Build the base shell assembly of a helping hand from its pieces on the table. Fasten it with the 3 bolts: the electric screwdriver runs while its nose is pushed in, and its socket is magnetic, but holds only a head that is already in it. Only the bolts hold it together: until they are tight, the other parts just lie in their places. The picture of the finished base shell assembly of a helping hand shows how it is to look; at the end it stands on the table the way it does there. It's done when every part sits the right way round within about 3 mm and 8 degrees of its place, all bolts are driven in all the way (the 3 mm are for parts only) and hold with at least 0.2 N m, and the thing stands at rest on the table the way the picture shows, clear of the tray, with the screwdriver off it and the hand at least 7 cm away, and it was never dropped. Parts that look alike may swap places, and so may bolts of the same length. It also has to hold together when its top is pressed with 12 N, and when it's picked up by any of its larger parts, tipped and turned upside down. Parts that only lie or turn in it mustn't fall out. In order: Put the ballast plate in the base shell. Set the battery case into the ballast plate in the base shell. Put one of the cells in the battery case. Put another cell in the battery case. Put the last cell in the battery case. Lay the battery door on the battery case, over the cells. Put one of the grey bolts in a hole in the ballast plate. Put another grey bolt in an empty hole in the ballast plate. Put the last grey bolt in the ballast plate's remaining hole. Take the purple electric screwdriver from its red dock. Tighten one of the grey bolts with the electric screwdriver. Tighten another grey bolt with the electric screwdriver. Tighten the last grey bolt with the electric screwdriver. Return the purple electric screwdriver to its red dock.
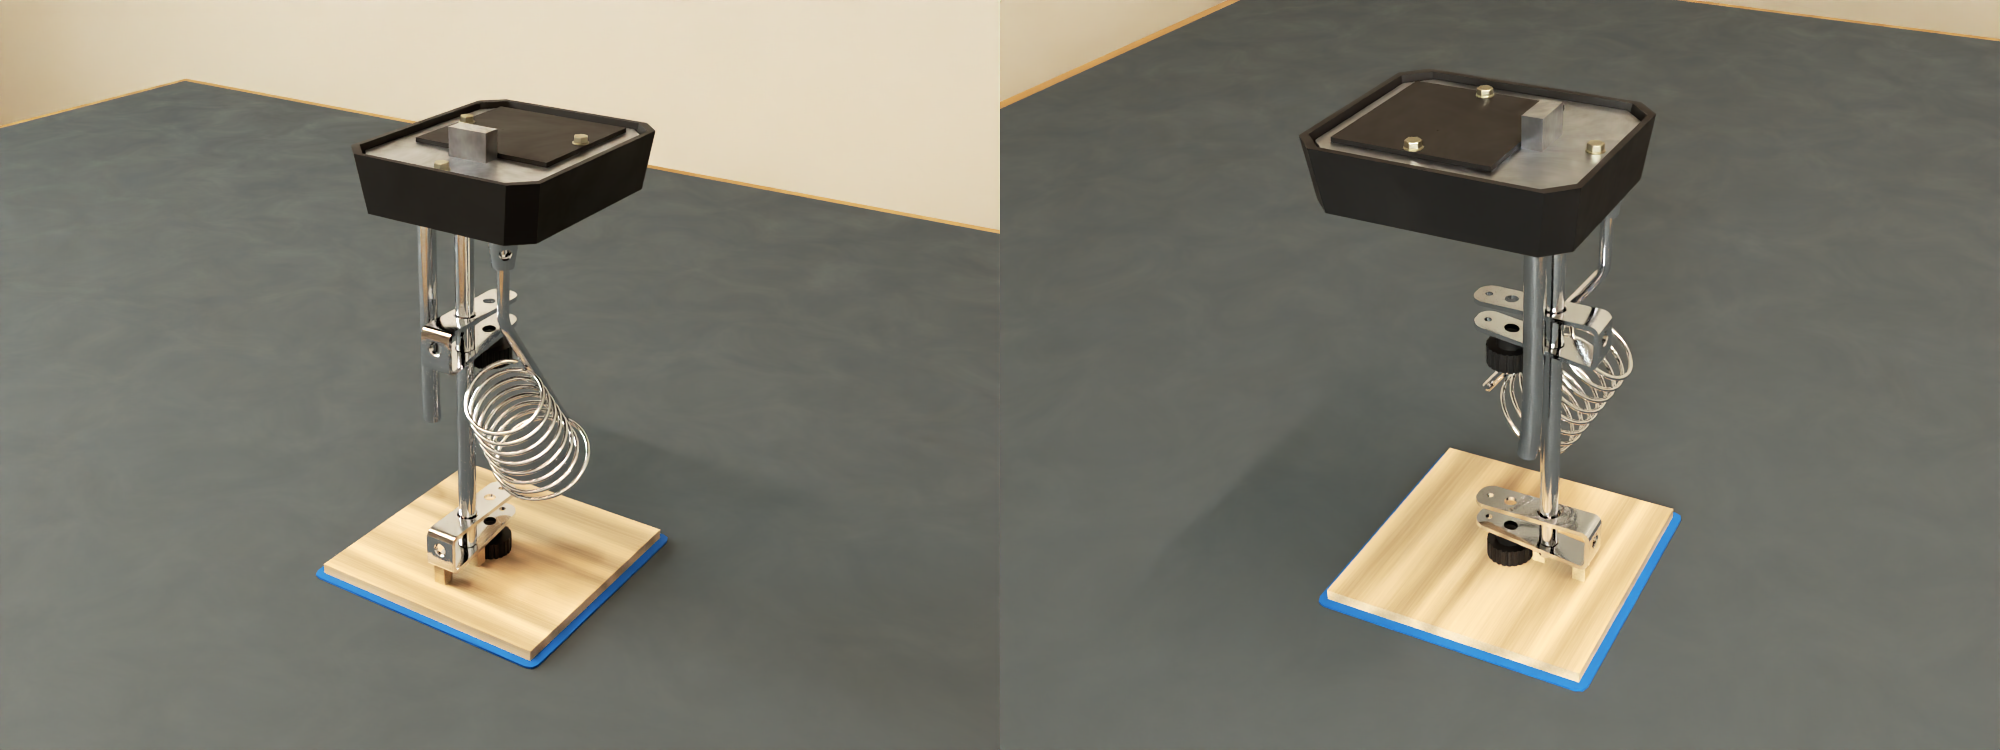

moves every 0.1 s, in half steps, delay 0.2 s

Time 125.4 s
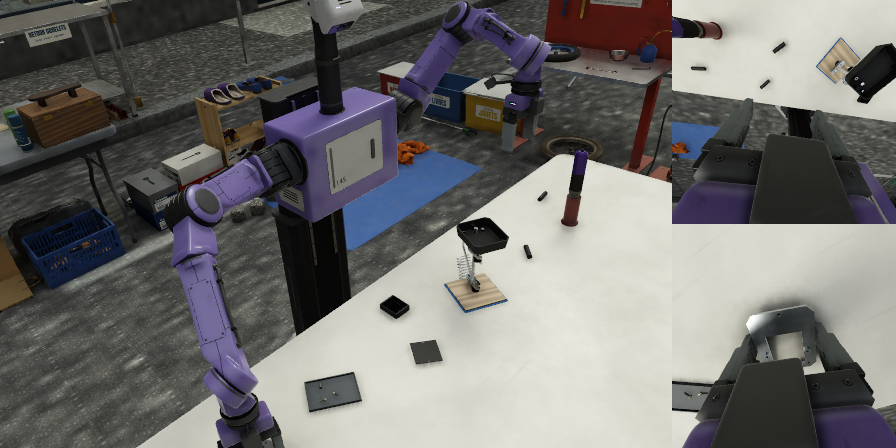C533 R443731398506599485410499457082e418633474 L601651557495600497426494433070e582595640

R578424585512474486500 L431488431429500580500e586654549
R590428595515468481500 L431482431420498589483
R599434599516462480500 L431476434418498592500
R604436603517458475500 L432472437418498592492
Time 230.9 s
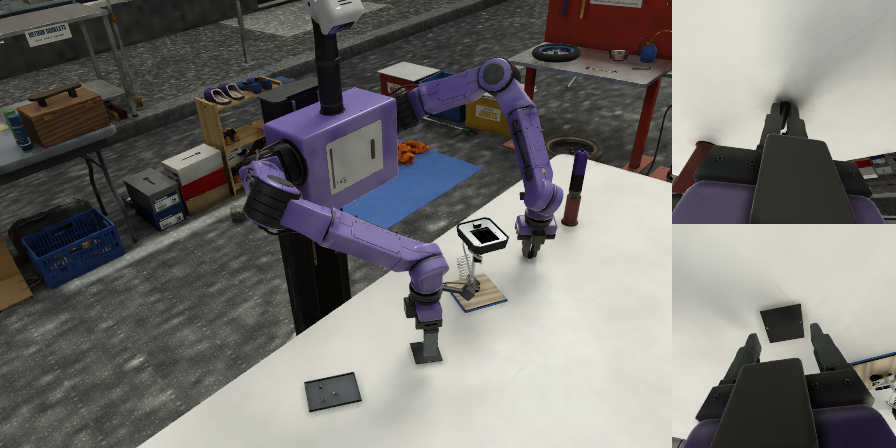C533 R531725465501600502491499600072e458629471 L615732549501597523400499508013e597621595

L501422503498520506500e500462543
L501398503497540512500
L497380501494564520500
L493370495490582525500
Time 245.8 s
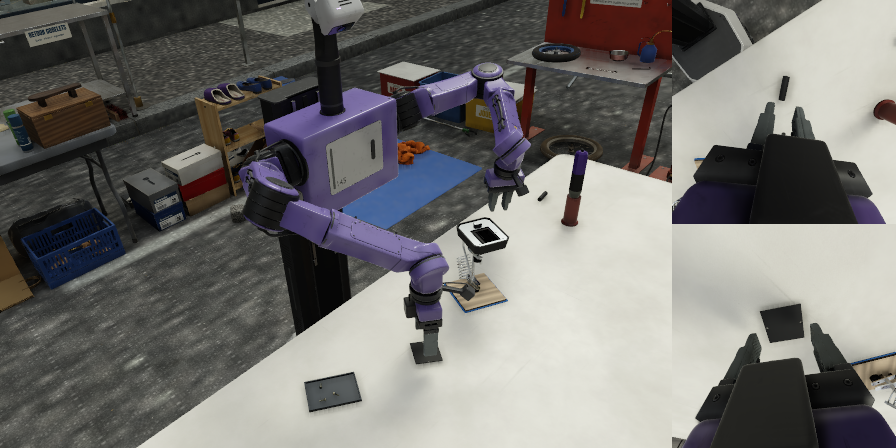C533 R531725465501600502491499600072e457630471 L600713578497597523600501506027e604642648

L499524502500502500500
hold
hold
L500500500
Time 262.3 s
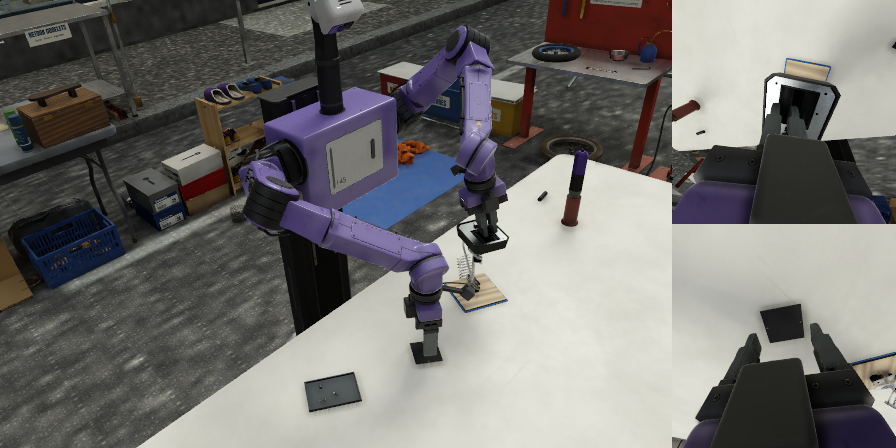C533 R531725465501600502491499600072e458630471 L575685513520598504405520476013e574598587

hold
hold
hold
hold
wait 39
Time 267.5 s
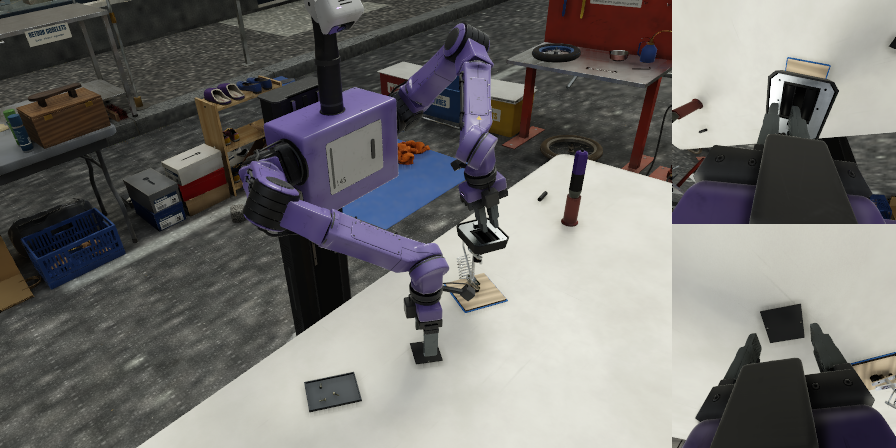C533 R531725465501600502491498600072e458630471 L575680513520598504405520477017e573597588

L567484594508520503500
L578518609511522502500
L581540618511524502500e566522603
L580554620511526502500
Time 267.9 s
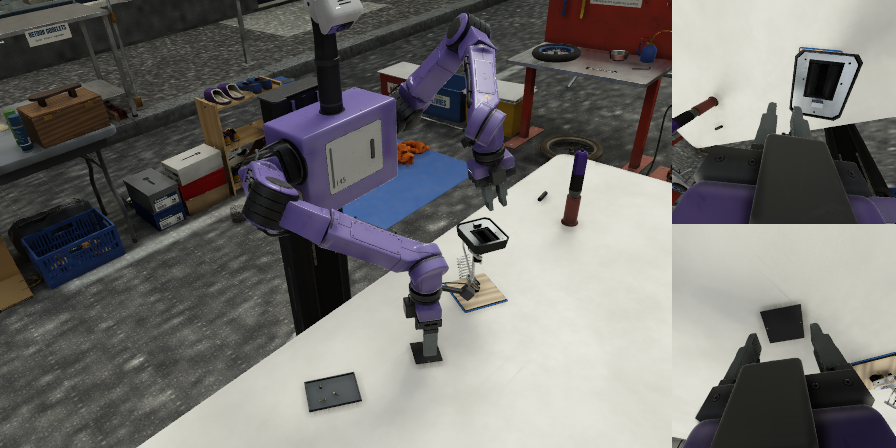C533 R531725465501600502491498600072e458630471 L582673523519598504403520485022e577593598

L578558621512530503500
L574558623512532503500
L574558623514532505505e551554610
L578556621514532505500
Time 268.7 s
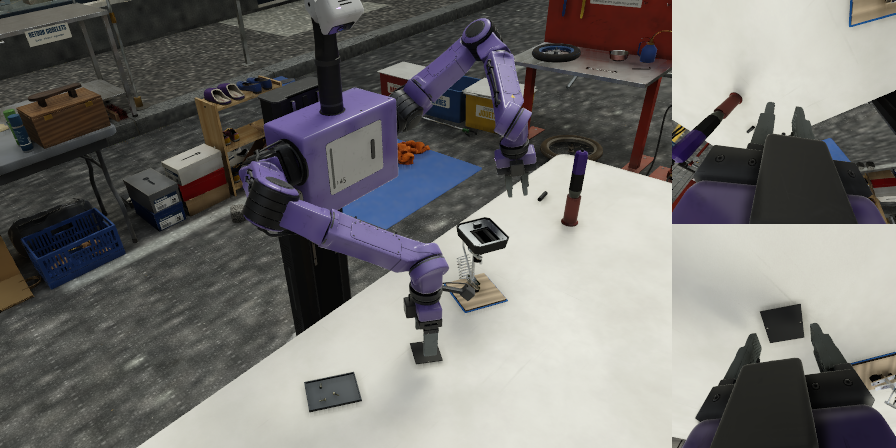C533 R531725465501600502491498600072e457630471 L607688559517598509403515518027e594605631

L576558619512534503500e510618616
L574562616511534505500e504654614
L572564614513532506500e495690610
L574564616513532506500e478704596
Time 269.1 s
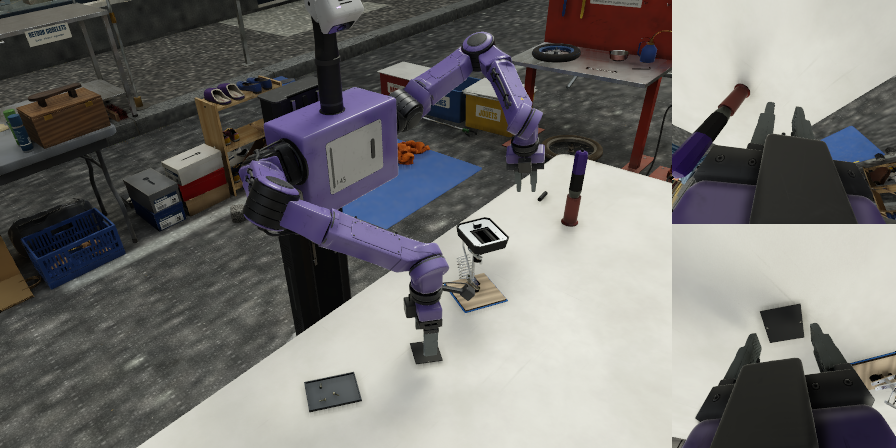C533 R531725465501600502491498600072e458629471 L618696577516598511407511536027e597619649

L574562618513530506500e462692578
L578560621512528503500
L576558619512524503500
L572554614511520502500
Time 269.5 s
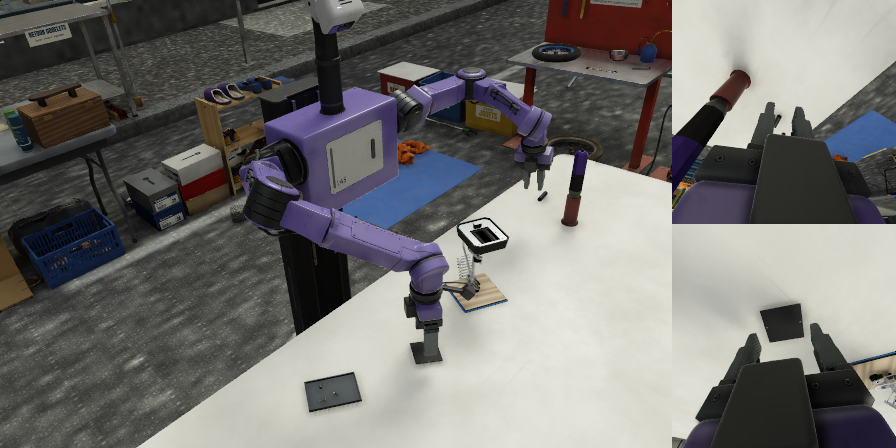C533 R532724465501600501491499600072e458629471 L630705594514598513415505552027e595649665

L564552604508516503500
L555550590508514503500
L544548574506510502500
L533544551504508501500e480520508
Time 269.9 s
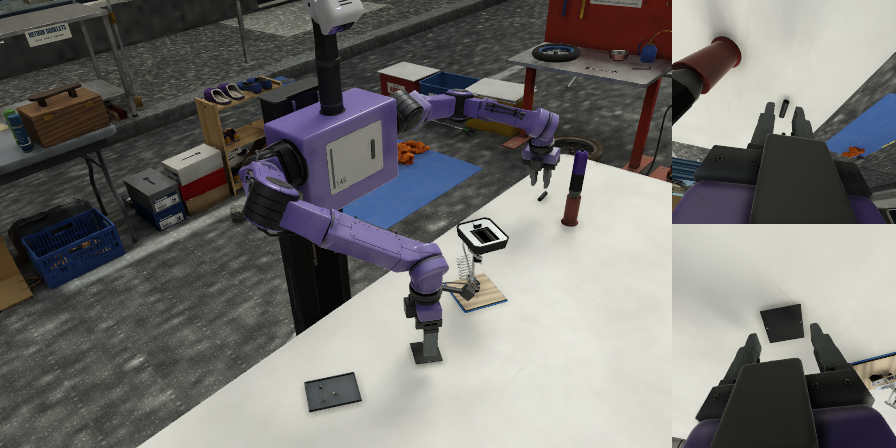C533 R531725465501600502491499600072e457630471 L641713610514598515421502561027e587667671

L521536533
L512524518
hold
hold
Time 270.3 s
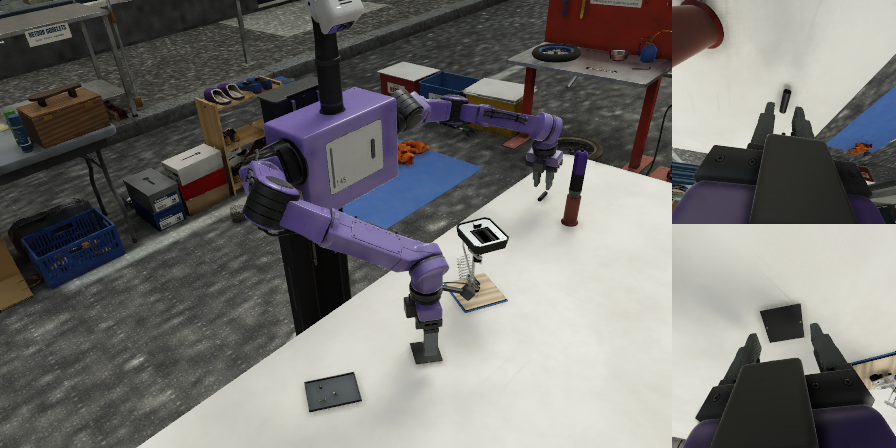C533 R531724465501600502491499600072e458629471 L646720618513598516423500564027e583672672

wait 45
L500502500
L498516503
L500534507
L500550510
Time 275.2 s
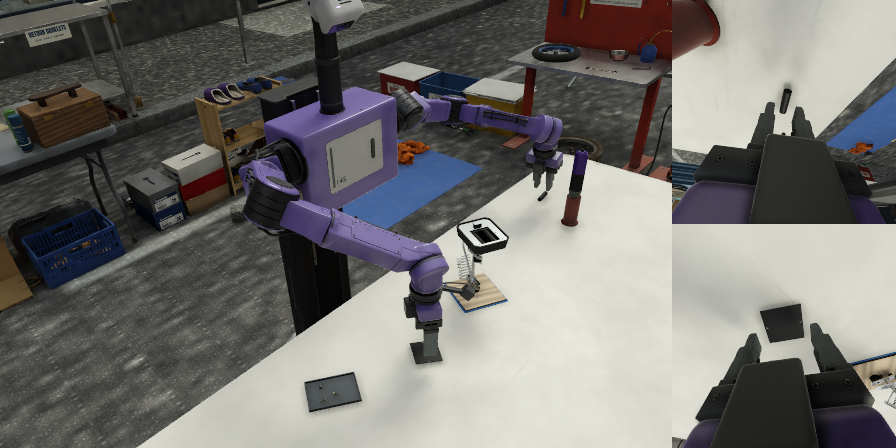C533 R531725465501600502491499600072e458629471 L646721618514598516423500564027e583672673

L504556512
L505548511501500498500
L503538509
L503524507
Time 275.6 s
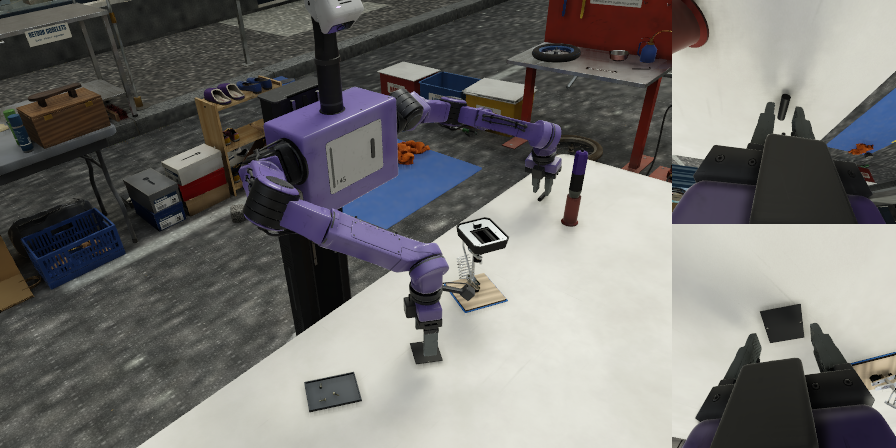C533 R531725465501600502491499600072e458629471 L646727620513598516423500564027e582674673

hold
hold
hold
hold
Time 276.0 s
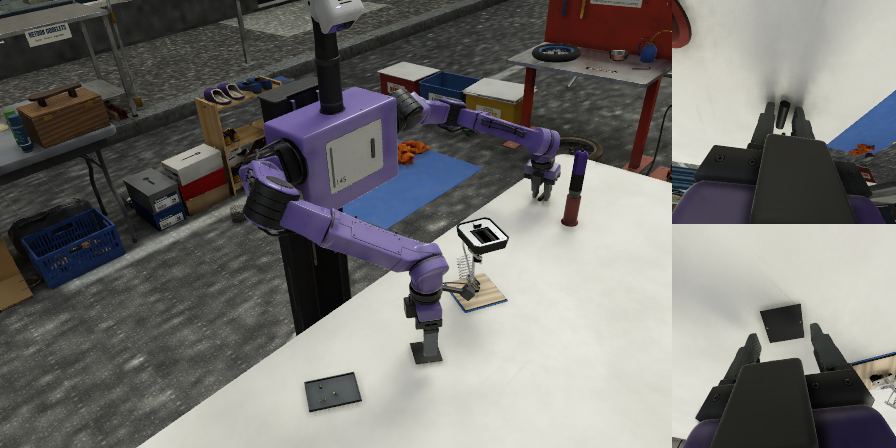C533 R531725465501600502491499600072e458629471 L647732621514598517423500564027e581675673

L500500500500500500482
hold
L500500500
hold
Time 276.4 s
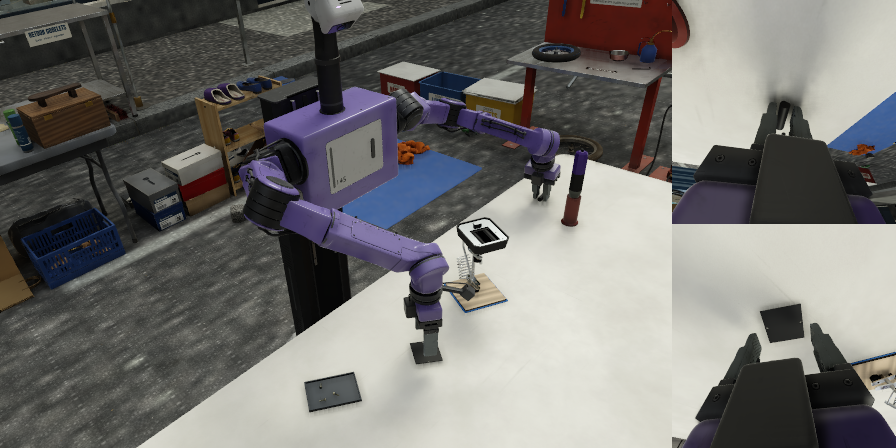C533 R531725465501600502491499600072e458629471 L647732621514598517423500564013e581675673

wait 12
L498490499
L496474495
L486452481500498500500e510484500
L473436458497494501500
L456428434497488501500
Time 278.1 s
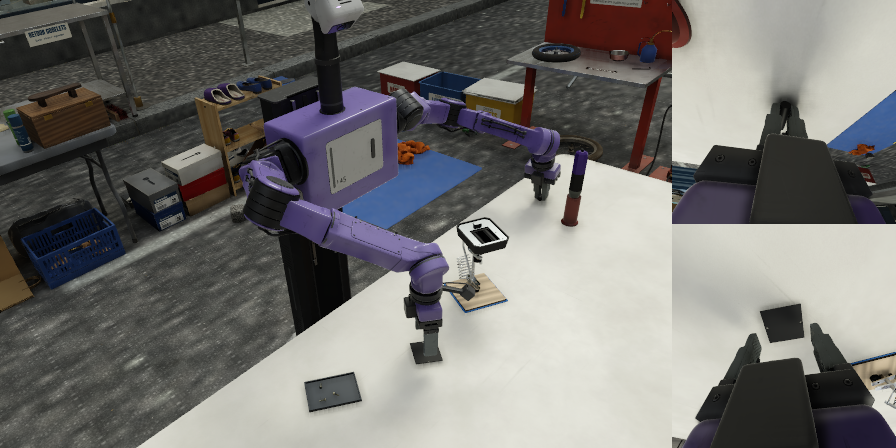C533 R531725465501600502491499600072e458629471 L647731621514598517423500564013e581675673

L441428409494484501500
L430432397494482501500e551422474
L425438391493478503500
L423440389492476502500
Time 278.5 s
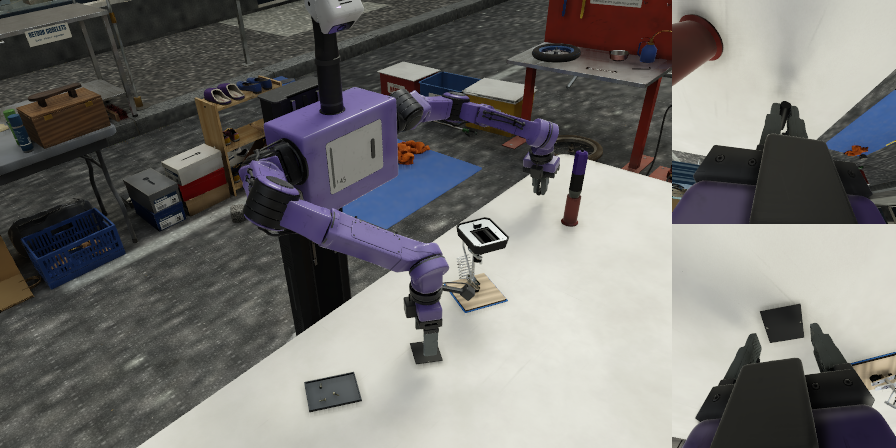C533 R531725465500600501491499600072e458629471 L642721613514598516420501560013e585669672

L422442387492474502500
L422440384490472500500
L420438383489470502500e542356417
L420436383489468502500
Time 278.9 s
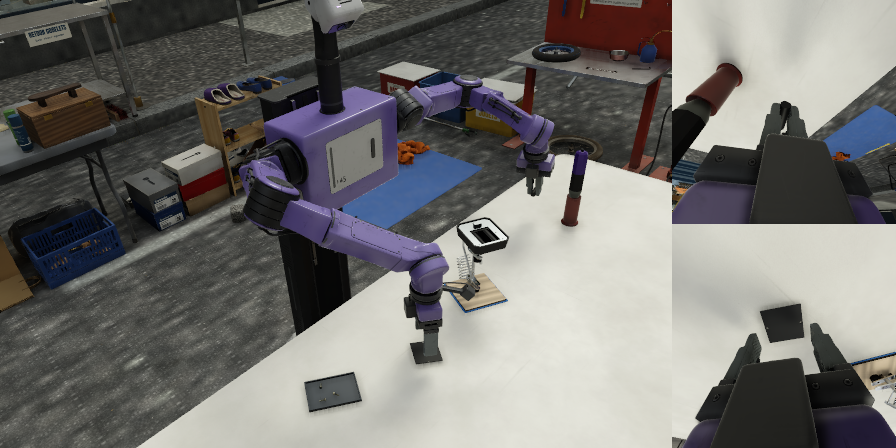C533 R531725465500600501491499600072e458629471 L630712596512598515414503551013e594653666

L421438381489468502500
L423436382489468502500
L425436383488466504500e503406400
L423434385488466504500
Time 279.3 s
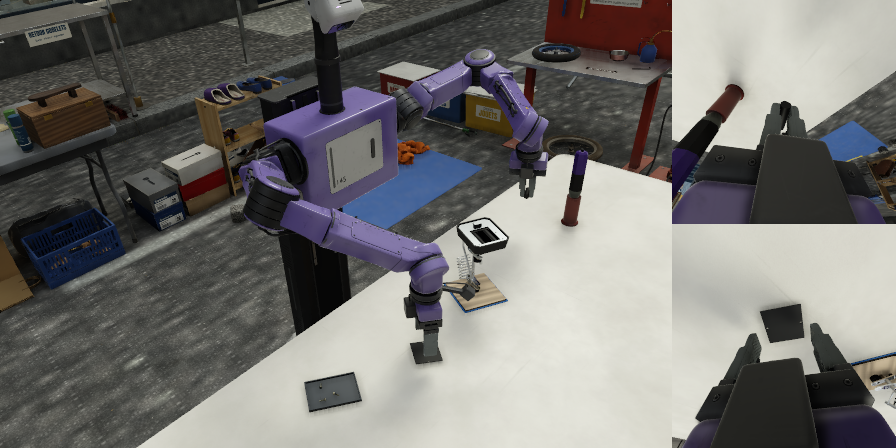C533 R531725465500600501491499600072e458629471 L619702579510599512407505536013e600631653

L422436384489466505500
L422436384491466503500e481428397
L420438383491466503500
L421438381491466503500
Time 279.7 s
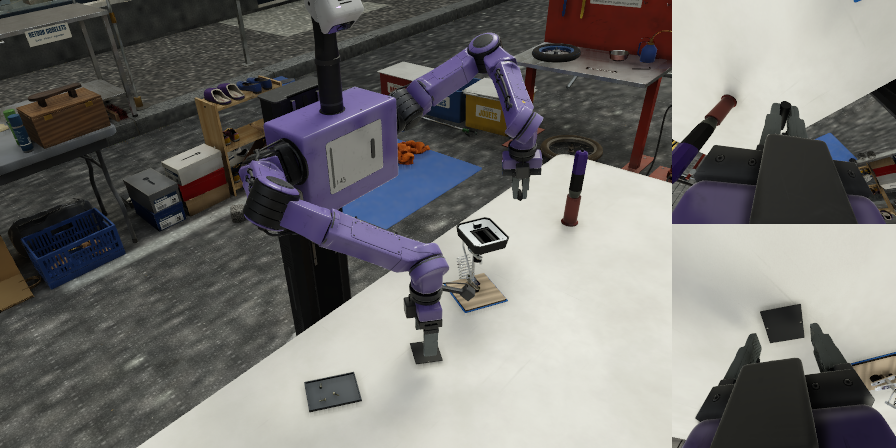C533 R531725465500600501491499600072e458629471 L608692561507599509402505519013e599616638

L426438382489468505500
L427438383489468505500e463454402
L430438379489470505500
L428438378491472503500
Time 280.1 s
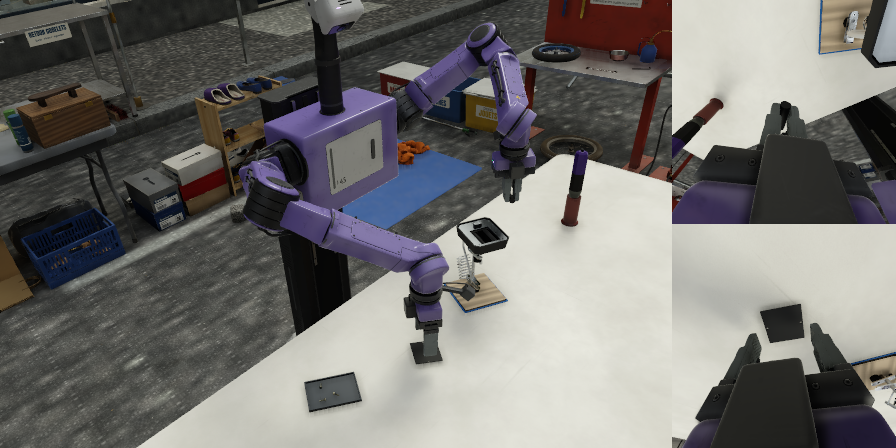C533 R531725465500600501491499600072e458630471 L596683544505600506400504501013e595606622

L424440378492474504500e446474398
L422448379493476503500
L427460383493478503500
L440482396493482503500
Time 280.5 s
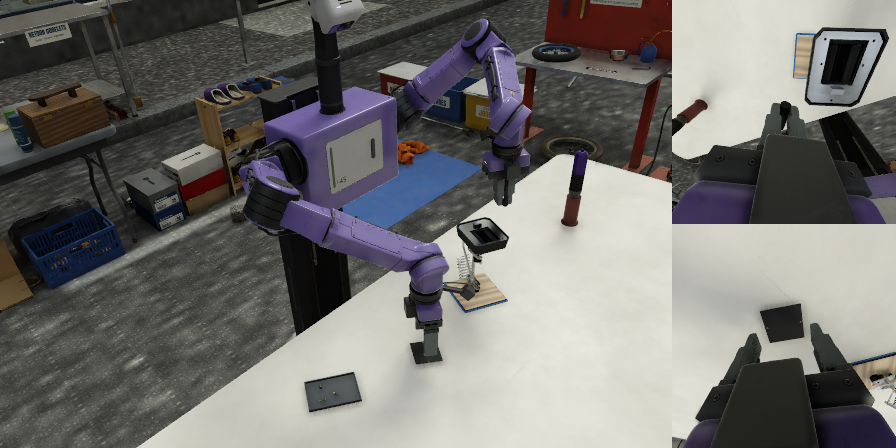C533 R531725465500600501491499600072e458629471 L585674526502600502401502486013e588600606

L455512421495484504500e472514430
L470538448496488502500
L484550470
L495546487
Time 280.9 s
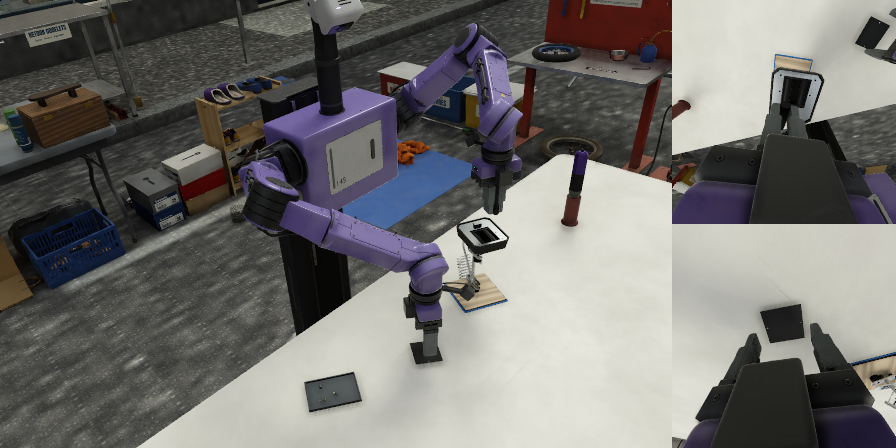C533 R531725465501600502491499600072e458630471 L575670510501600501403501476013e580599592

L499530494497498501500
hold
hold
hold
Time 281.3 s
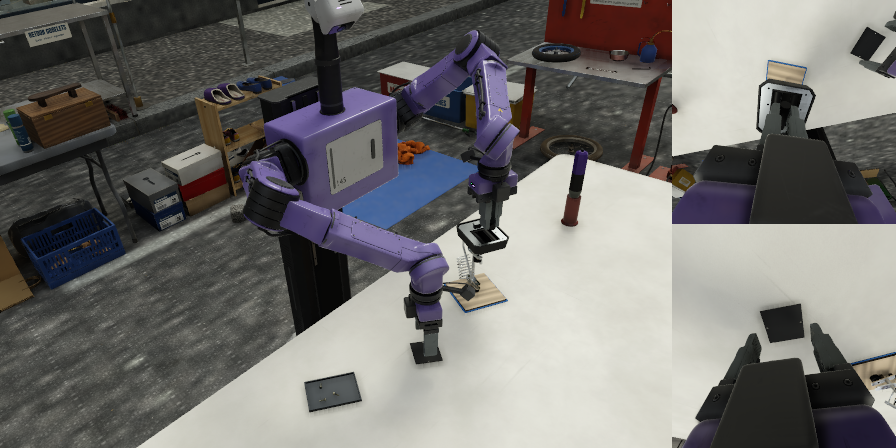C533 R531725465501600502491499600072e458630471 L574677506500600500404500472013e580602588

hold
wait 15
L497504501
L497508501500498500500
L497514501
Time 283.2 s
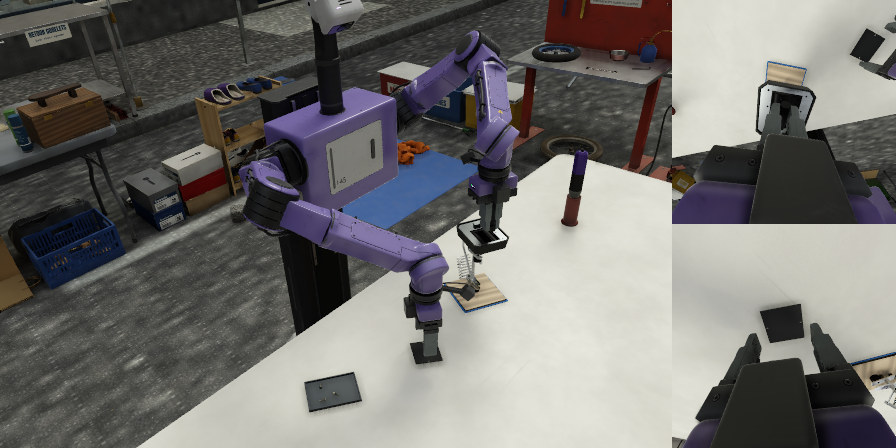C533 R531725465501600502491499600072e458630471 L574677506500600499404500472013e580602588

L497516501
L500516500
L500516500
L499516502
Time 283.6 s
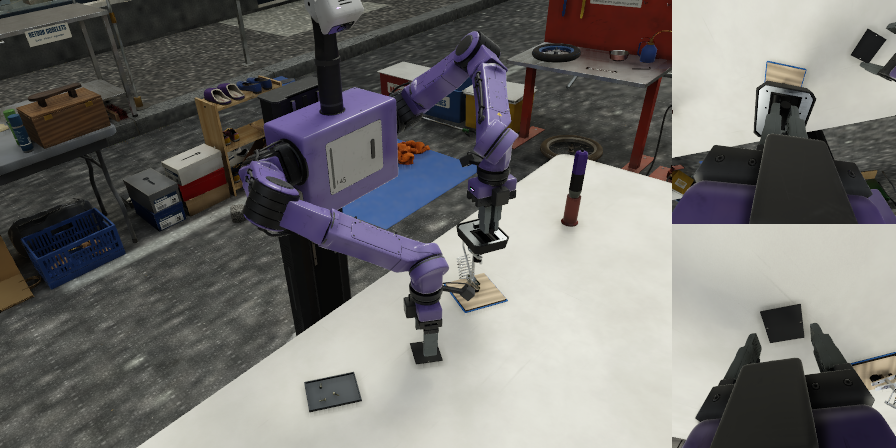C533 R531725465501600502491499600072e458630471 L573679506500600499404500471013e580602588

L499516502
L499516502
L499514502
L500512500
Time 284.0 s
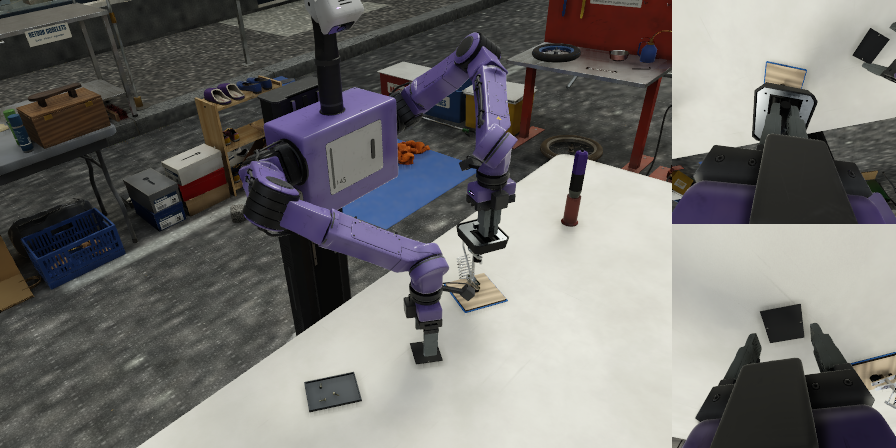C533 R531725465501600502491499600072e458630471 L573682506500600499404500471013e580603587

L498510499
L499508502
L498506503
L499506504
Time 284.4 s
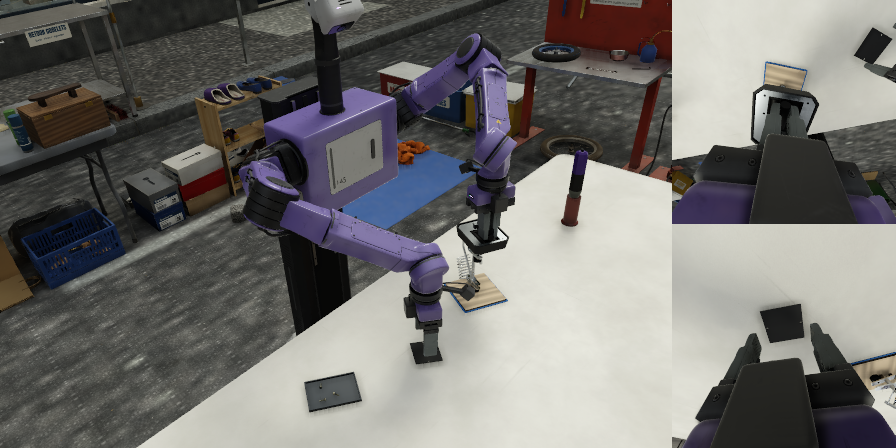C533 R531725465501600502491499600072e458630471 L573684506500600499404500471013e581603587

L499506504
L498506503
hold
L499504502
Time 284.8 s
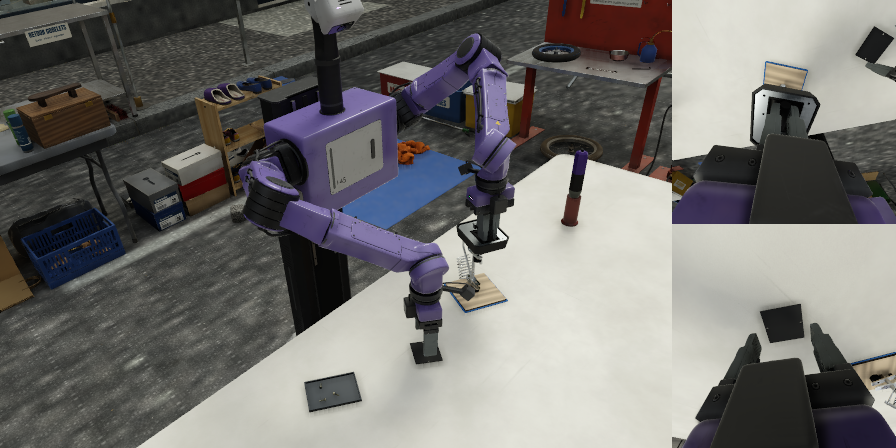C533 R531725465501600502491499600072e458630471 L573685507500600499404500471013e581604587

L500504500
hold
L500504500
hold
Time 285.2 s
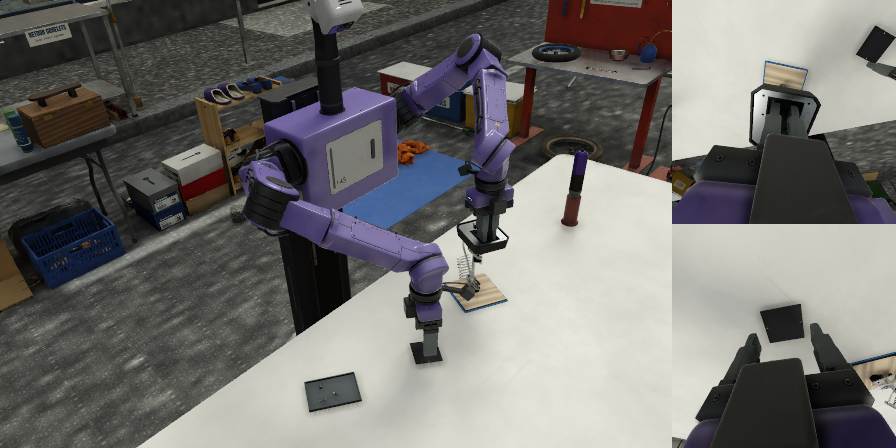C533 R531725465501600502491499600072e458630471 L573685507500600499404500471013e581604587

L500504500
L500506500
hold
hold
hold
L500500500
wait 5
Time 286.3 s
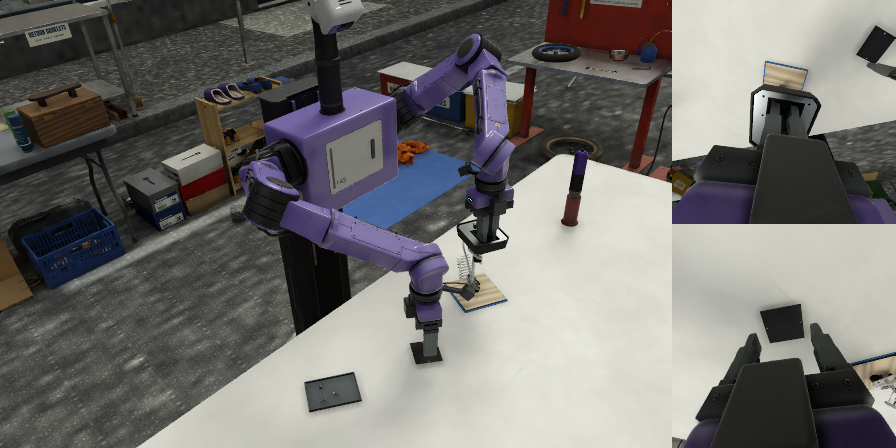C533 R531725465501600502491499600072e458630471 L573686507500600499404500471013e581604587

hold
L500500500500500500514
L500500500500500500504
hold
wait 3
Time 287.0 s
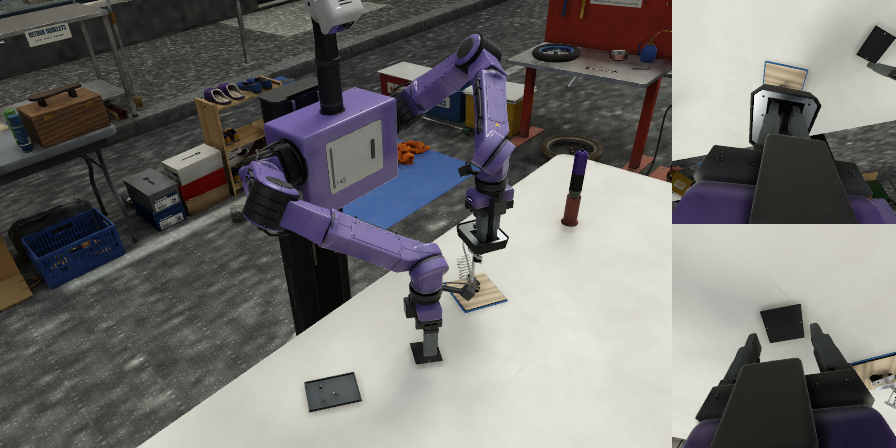C533 R531725465501600502491499600072e458630471 L573686507500600499404500471017e581604586

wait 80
R500504500 L500496500
R501516498 L502476501
R499532497 L503452502500500500504
R498542499 L507424507497502501500
R496546499 L516408516493506503500
R497538501 L536404536489508505500e524476575
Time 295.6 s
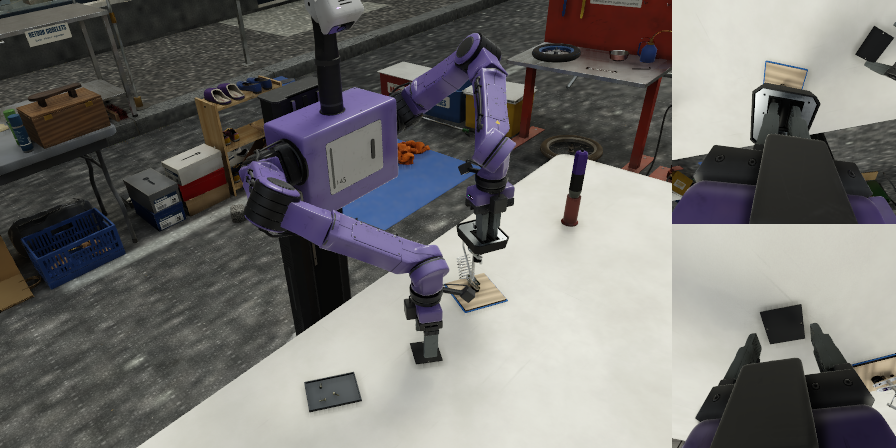C533 R532726465501600502491498600072e458630471 L573683507500600499404500471021e580603587

R496530502 L560412558486510507505
R499518502 L580432578483512508500
R501510503500500500496 L588450591481514506504
L591468598480514508500e560530640
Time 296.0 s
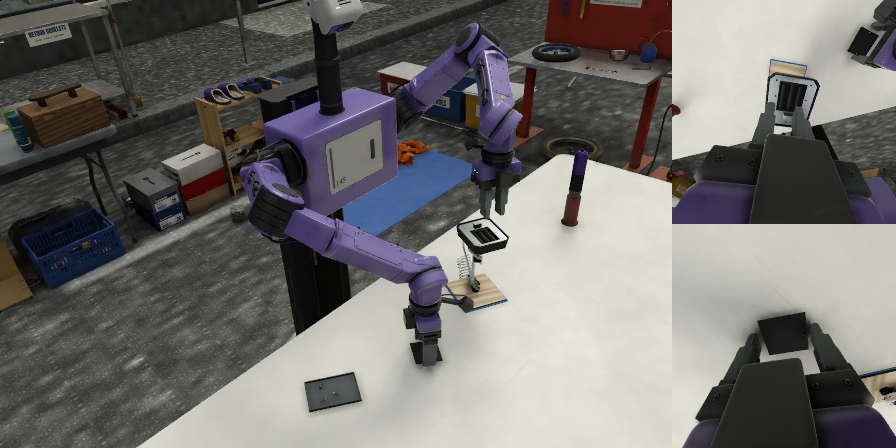C533 R531733465500600502491498600072e460633471 L577669511498600494403497474026e583599597

R500500500500500500496 L591480598478516507504
R500500500 L592490599477516509500
R500500500500500500496 L594494600476518508504
L598496601473518508500e536588636
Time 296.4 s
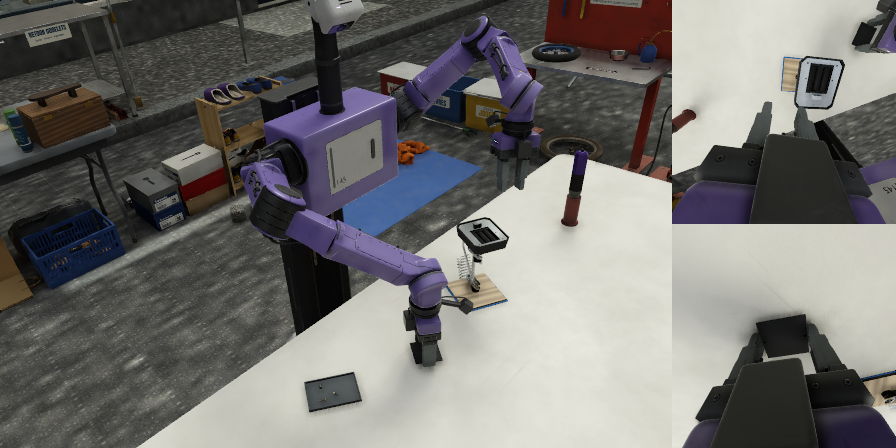C533 R531734465500600502491498600064e460634470 L590662525493598483402490482034e591601618

L599494599473518508504
L602490599471518507500
L605488598469518506504
L603490597469518506500
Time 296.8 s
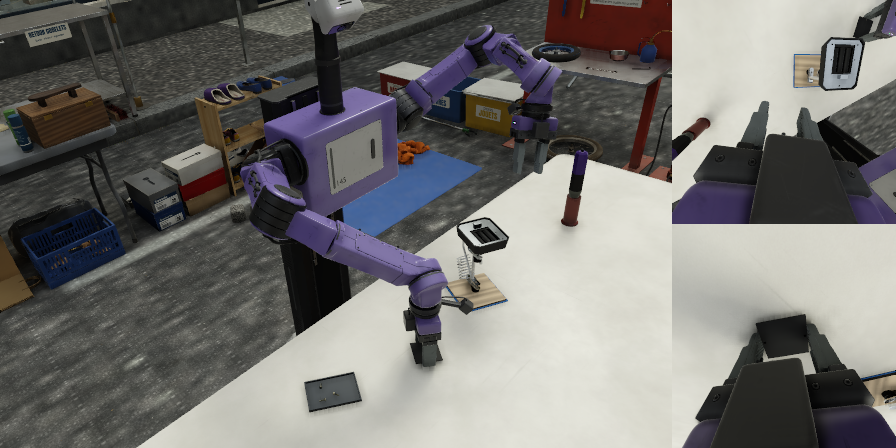C533 R531734465500600502491498600064e460634471 L605661540487595470402484493042e597613639

L601492598468520505504
L596492601468518505500
L592492604466518504504
L592490604466518504500
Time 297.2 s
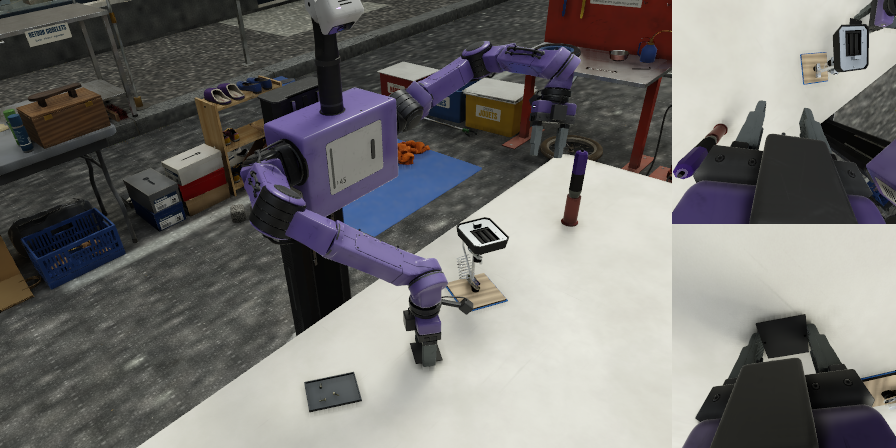C533 R531734465500600502491498600064e460634471 L621659555480588456402481506050e598628654

L594486600467516502504
L597484600467516502500
L597482602467516502500
L598486605466514501500
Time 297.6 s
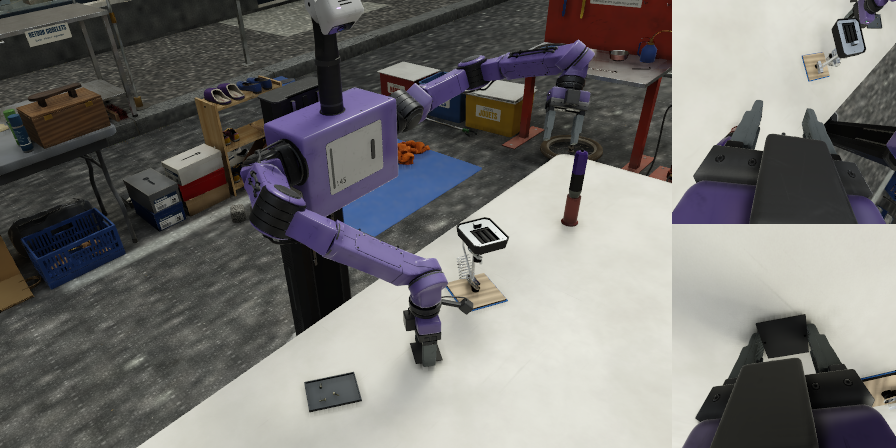C533 R531734465500600502491498600064e460634471 L635657570474578443404481519058e597640662

L596496604467514499500
L592520596468512497500
L584546586470512499505
L568578568470510499500
